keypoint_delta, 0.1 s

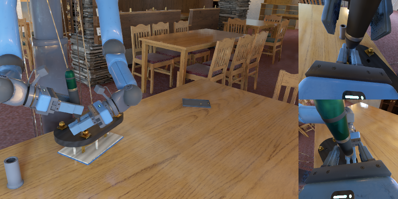R -223 357 793, 82 38 43, 47 -1 -88, 60. L -234 437 788, -82 40 -40, -43 2 90, 14. Base. Camera 573, 1 38 92, 100 -3 0

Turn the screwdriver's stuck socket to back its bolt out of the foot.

R500500500 L497501505512499474502499500 B500500500
